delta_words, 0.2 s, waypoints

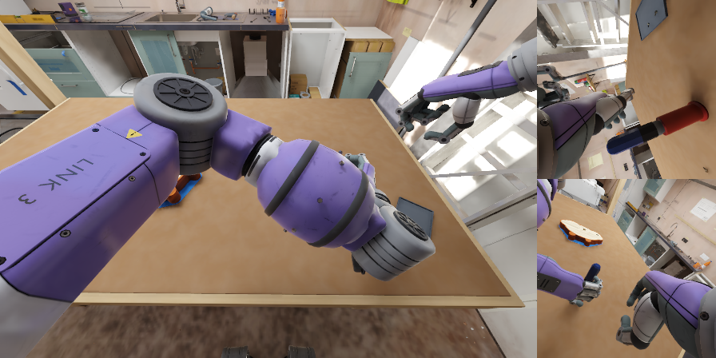R 294 223 299, 0 100 0, -65 0 76, 9, tips 17 29 106, 18 65 108, 6 43 74, -10 41 66. L 139 321 286, -51 40 76, -84 -4 -54, 0, tips 64 -96 80, 23 -80 105, 5 -84 111, -13 -78 105. Base. Head 0 50. Camera 1254, 0 77 64, 100 0 0

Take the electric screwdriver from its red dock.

R up 1 open 1t500500500i500499500m500500500r500500500 L left 10 down 10 away 20 open 1t500500501i500500500m500501500r500501500 B500500500
